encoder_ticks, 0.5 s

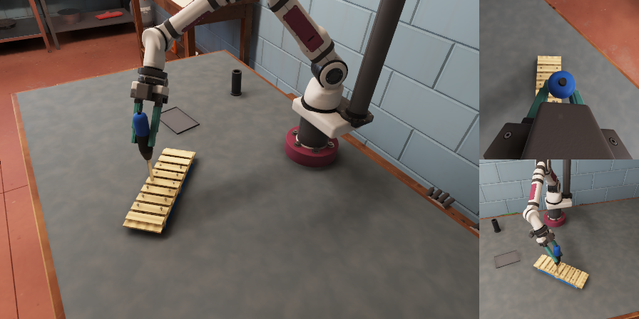R joints 24 37 88 29 58 -110, 514 -84 178, 41 40 -82, 69 -72 0, 34. Camera 667 580 685, -42 -63 -66, -85 53 4
2316,2466,3049,2374,2708,793,34

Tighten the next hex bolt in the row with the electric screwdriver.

2316,2461,3048,2370,2712,796,0
